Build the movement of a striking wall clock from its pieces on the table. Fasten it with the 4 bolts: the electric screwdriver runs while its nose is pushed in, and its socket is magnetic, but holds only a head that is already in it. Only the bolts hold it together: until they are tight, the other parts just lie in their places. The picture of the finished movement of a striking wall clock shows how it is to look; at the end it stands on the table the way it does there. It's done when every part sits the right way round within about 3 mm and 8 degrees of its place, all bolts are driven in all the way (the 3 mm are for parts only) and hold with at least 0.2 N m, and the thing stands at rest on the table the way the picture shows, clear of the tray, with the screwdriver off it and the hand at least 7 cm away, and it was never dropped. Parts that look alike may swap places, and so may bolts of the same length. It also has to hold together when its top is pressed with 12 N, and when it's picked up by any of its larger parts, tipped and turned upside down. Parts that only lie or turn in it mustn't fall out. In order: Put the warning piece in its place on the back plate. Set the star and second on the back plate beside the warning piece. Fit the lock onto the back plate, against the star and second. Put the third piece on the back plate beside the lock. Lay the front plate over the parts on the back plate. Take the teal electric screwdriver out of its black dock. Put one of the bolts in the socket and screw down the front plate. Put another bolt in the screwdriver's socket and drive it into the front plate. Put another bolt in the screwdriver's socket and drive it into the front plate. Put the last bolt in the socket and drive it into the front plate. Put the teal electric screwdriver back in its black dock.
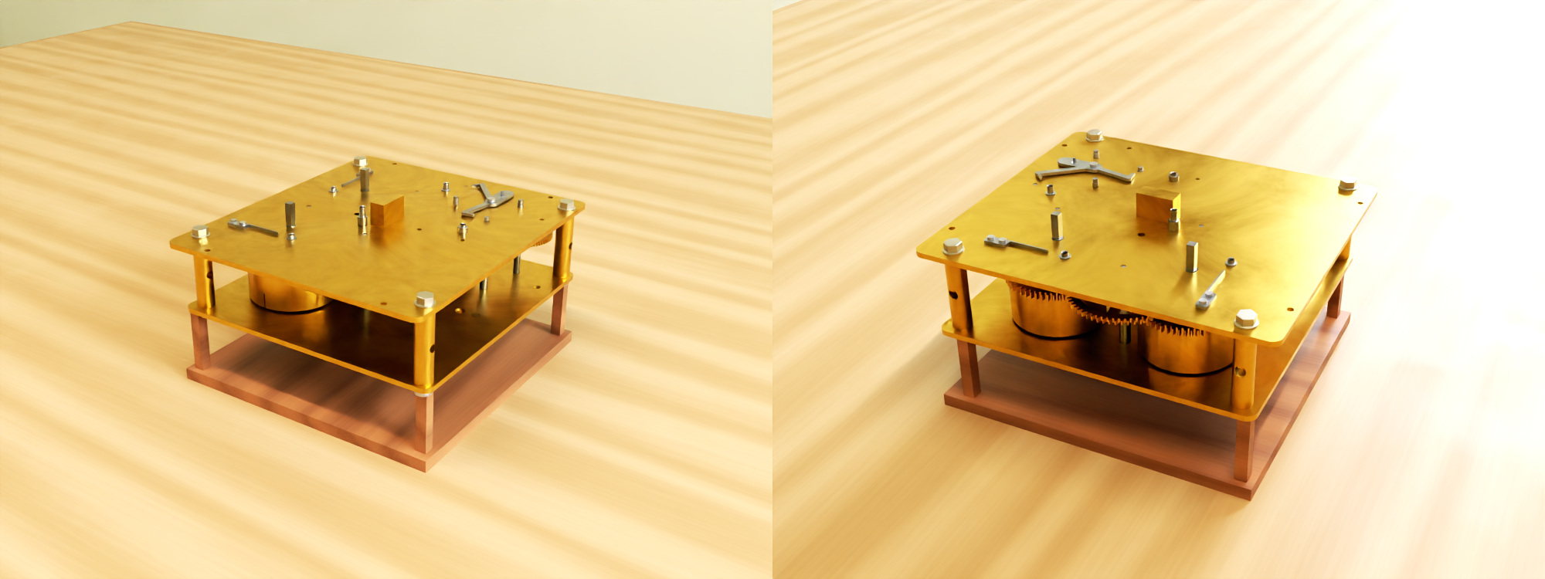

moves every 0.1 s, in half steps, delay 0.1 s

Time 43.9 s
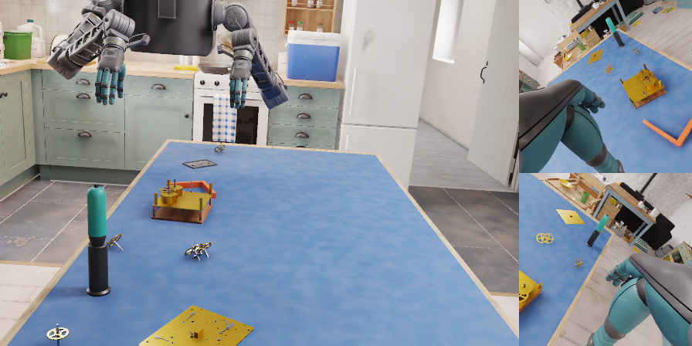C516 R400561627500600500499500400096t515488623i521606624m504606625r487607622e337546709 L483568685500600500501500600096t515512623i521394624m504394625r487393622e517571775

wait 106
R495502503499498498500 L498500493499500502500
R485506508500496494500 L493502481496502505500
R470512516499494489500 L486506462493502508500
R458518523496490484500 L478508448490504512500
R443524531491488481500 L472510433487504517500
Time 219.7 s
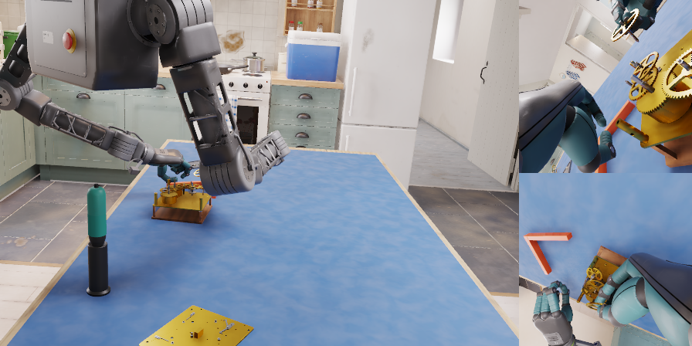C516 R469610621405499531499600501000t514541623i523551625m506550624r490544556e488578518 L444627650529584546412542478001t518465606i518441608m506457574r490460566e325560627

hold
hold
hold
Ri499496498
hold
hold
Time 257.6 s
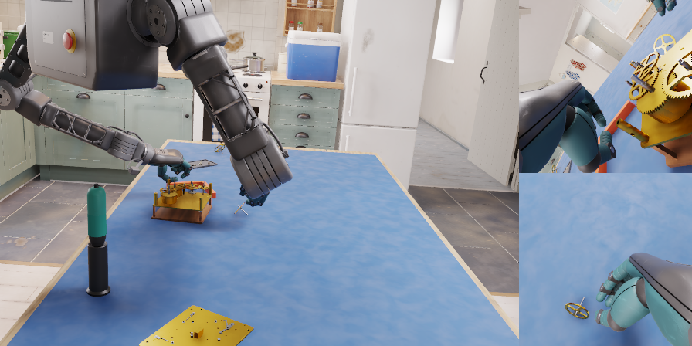C516 R498622607457574551578559479011t515533624i524560626m506560625r490540566e505569497 L444627650529584546412542478001t518465606i518441608m506457574r490460566e325560627

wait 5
R501502502
R501506504
R501508511e503498509
R501512517
R501516523
R498520527
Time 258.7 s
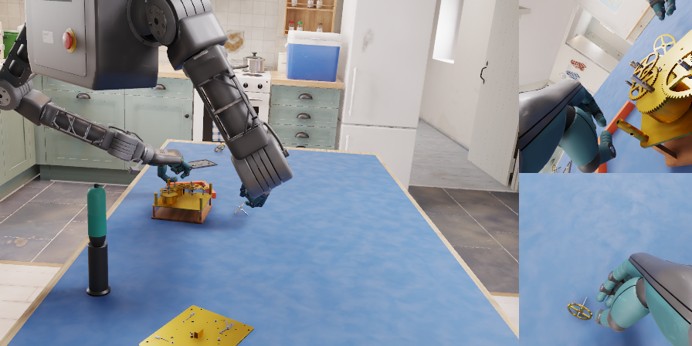C516 R499624609457574551578559479011t515533624i524560626m506560625r490540566e505569499 L444627650529584546412542478001t518465606i518441608m506457574r490460566e325560627

R496520526
R498518522
R497516516500498500500
R494512513
R493510508
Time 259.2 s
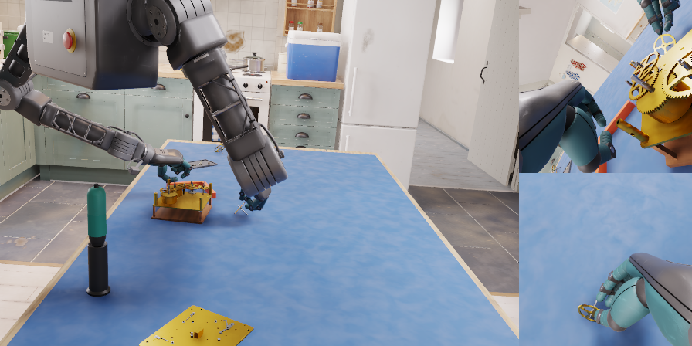C516 R498629615457574551578560480011t515533624i524560626m506560625r490540566e503571505 L444627650529584546412542478001t518465606i518441608m506457574r490460566e325560627

R496510507
R496510505
R496506505
hold
hold
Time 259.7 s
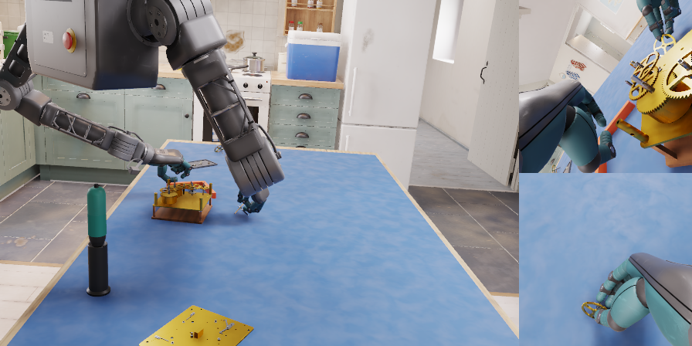C516 R497631617456574551578560480011t515533624i524560626m506560625r490540566e502572507 L444627650529584546412542478001t518465606i518441608m506457574r490460566e325560627

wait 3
Ri500498500m500499500
Rt500504500i500494500m500495500
Rm500495500
Ri500494500m500495500
Rt500504500i500495499m500494499
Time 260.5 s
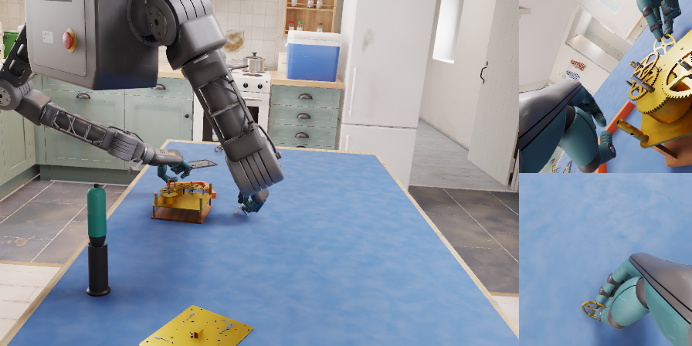C516 R497631617456574551578560480003t515537624i524555626m506556626r490540566e502572507 L444627650529584546412542478001t518465606i518441608m506457574r490460566e325560627

Rm500495500
Rt500501500i500499500m500499500
Rt500504498i499498499m500499499
Rt501509497i498495499m500498498r500500497
Rt501511496i498494498m500495497
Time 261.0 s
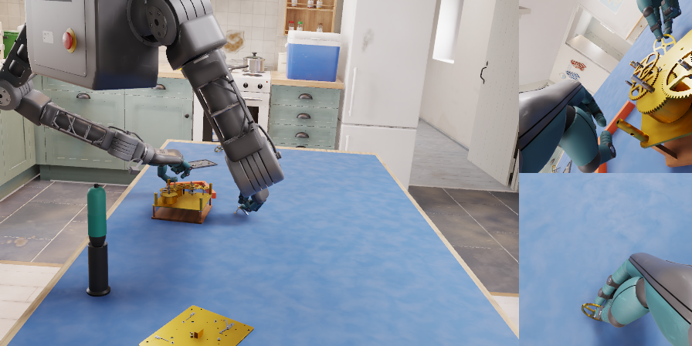C516 R497631617456574551578560480000t515538624i524552625m506553625r490540566e502572507 L444627650529584546412542478001t518465606i518441608m506457574r490460566e325560627

Rr500500497
Ri499493497r500500497
Rt501510497m499495498
Rr500500497
Ri498495498r500501497
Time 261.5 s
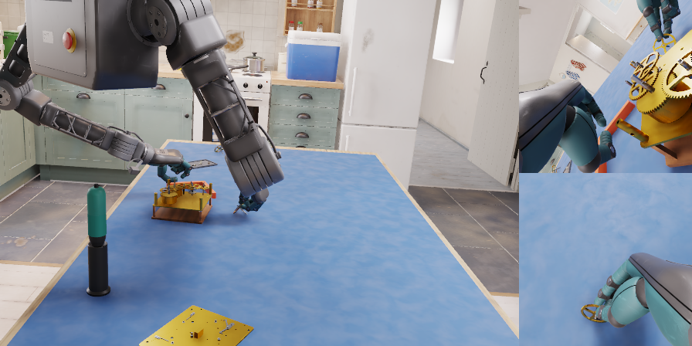C516 R497631617456574551578560480000t515539624i524550625m507552625r490540561e502572507 L444627650529584546412542478001t518465606i518441608m506457574r490460566e325560627

Rt501511496
Rr500501497
hold
Ri499494498r500501498
hold
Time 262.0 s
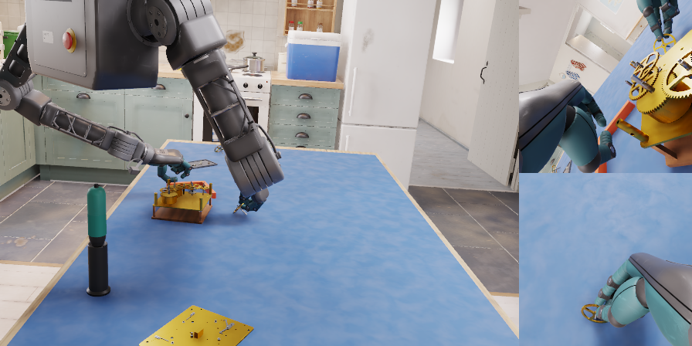C516 R497631617456574551578560480000t515539624i523551625m506552625r490542557e502572507 L444627650529584546412542478001t518465606i518441608m506457574r490460566e325560627

Rr500501499
hold
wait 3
Rt502510497
hold
hold
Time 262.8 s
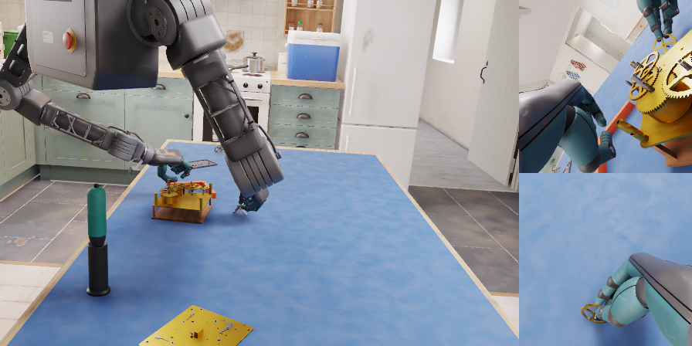C516 R497631617456574551578560480000t515539624i524551626m506552625r490543556e502572507 L444627650529584546412542478001t518465606i518441608m506457574r490460566e325560627

hold
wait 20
R500498500
R500496500
R502492499
R503486497
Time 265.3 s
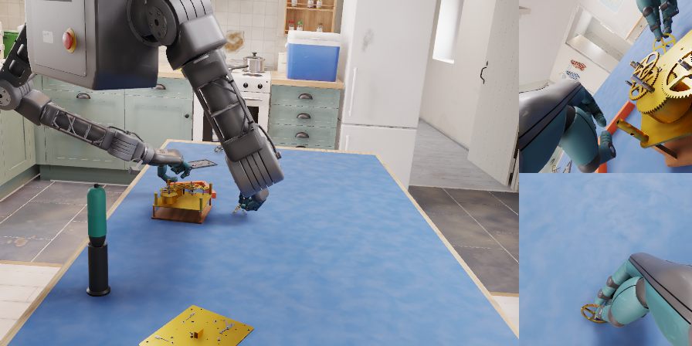C516 R496631617456574551578560480000t515539624i524551626m506552625r490543556e502572507 L444627650529584546412542478001t518465606i518441608m506457574r490460566e325560627

R503476497
R504468495
R506456493
R507444492e519488491
R507438492
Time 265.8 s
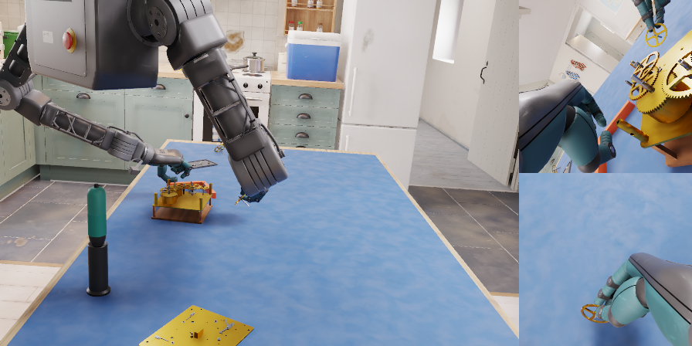C516 R498622616456574551578559480000t515539624i524551626m506552625r490543556e504571506 L444627650529584546412542478001t518465606i518441608m506457574r490460566e325560627

R508438494
R506450495
R504466495
R503482497
Rt502511496
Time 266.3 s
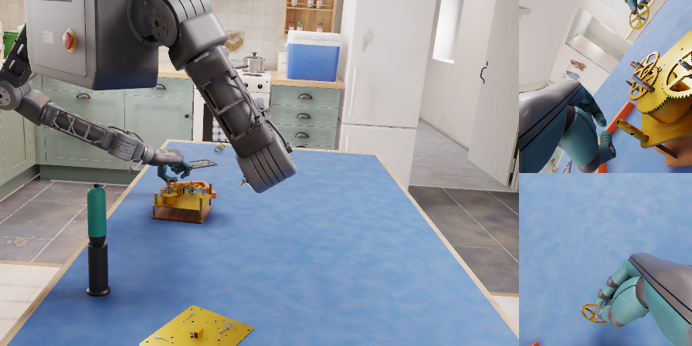C516 R499610614457574551578559480000t515539624i524551626m506552625r490543556e507569504 L444627650529584546412542478001t518465606i518441608m506457574r490460566e325560627

hold
R498500499
hold
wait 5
R499500502502500501500
R493502502503498503500
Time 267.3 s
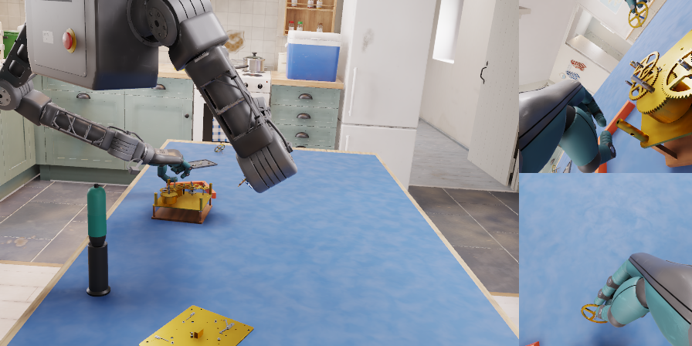C516 R499609614456574551578560480000t516539624i524551626m506552625r490543556e508568504 L444627650529584546412542478001t518465606i518441608m506457574r490460566e325560627

R484504504504496507500
R471504506506492514500
R460502507509488519500e498502493 L499498502
R450502506510486522500
R444504506511484526500
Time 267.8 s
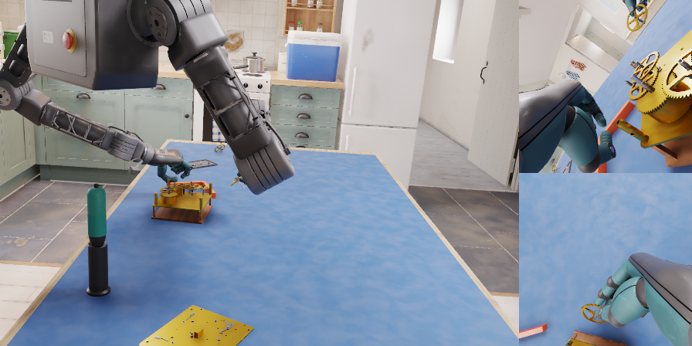C516 R493610615447567552573568487000t516539624i524551626m506552625r490543556e507569503 L444627651529584546412542478001t518465606i518441608m506457574r490460566e325560627

R443502504510482528500t501510497
R448500501510482530500 L499500502
R454496501507484531500 L499500502
R458494502504484530500t501511496
R463490504501486532500
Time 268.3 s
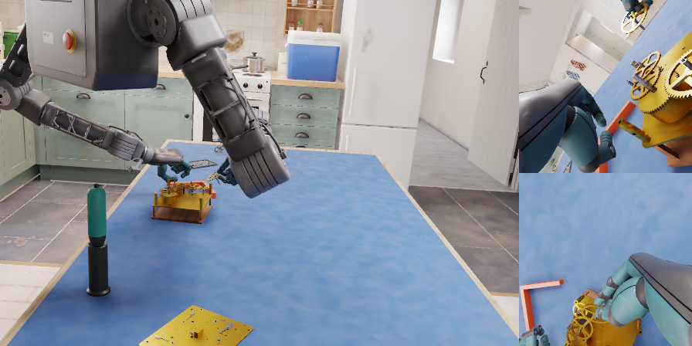C516 R478609616425546547554584503000t515539624i524551626m506552625r490543556e504571501 L444627651529584546412542478001t518465606i518441608m506457574r490460566e325560627

R473490507497486532500
R479492506493488531500 L500498500
R485492510491490531500 L500498500
R492494512489492530500
R499496516487494530500
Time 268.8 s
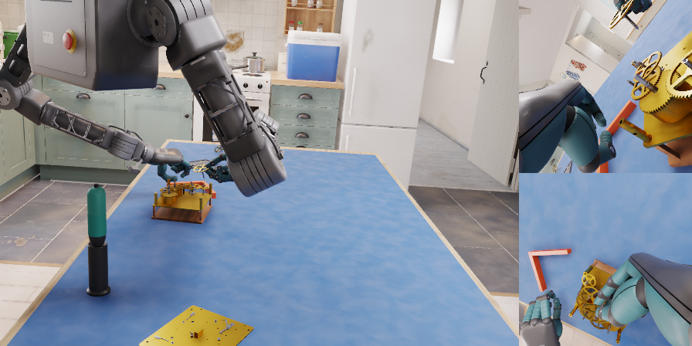C516 R470606617410524536527596504000t515539624i524551626m506552625r490543556e503572507 L444626651529584546412542478001t518465606i518441608m506457574r490460566e325559628

R504502516486496525500
R502510513487498521500
R502518509490498514500 L500500500
R503522505494500507500
R503520503
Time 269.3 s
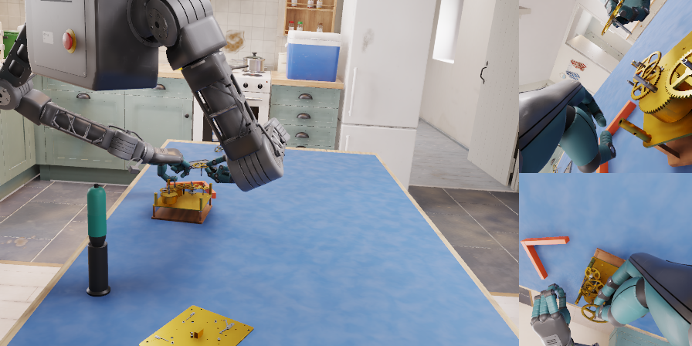C516 R471607621405508531506600494000t515539624i524551626m506552625r490543556e502572516 L444626651529584546412542478001t518465606i518441608m506457574r490460566e325559627

R502516501
R500508500500500500500
hold
hold
hold
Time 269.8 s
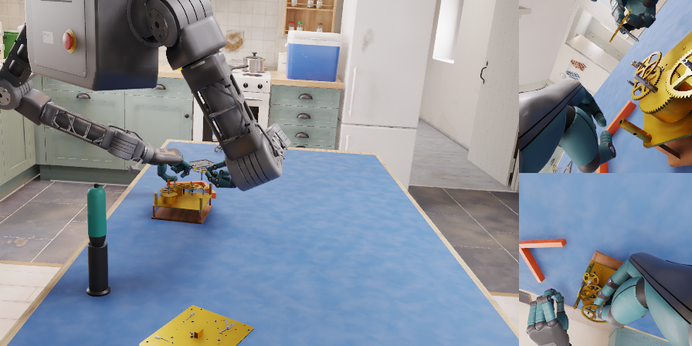C516 R471610621405507531505600493000t515539624i524551626m506552625r490543556e501573517 L444626651529584546412542478001t518465606i518441608m506457574r490460566e325559628

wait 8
Ri498493497
hold
R500504500
R500510500i498494498
R500518500499500502500
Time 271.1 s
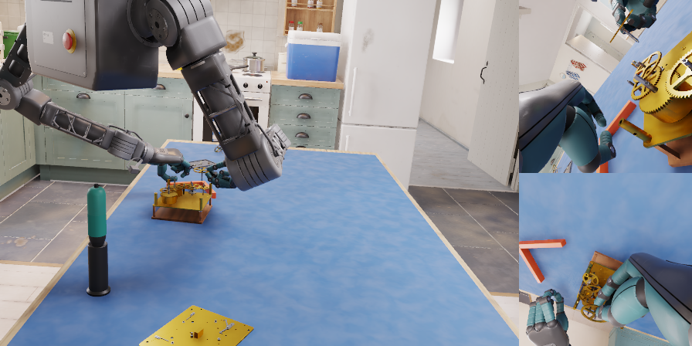C516 R471610621405507532505600493000t515539624i524550625m506552625r490543556e501573517 L444626651529584546412542478001t518465606i518441608m506457574r490460566e325559628

R498524499t502510497
R498530499
R498534501
R499532502t502511496
R500526500
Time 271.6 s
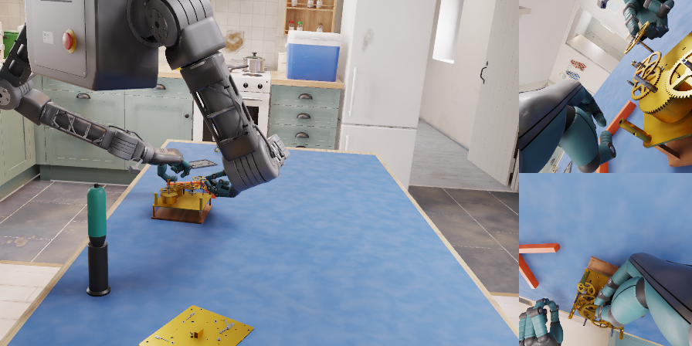C516 R470618621405506531504600493000t516539624i524551626m506552625r490543556e499574519 L444626651529584546412542478001t518465606i518441608m506457574r490460566e325559628

R500520500500500500500
R500512500
hold
R502502501
hold
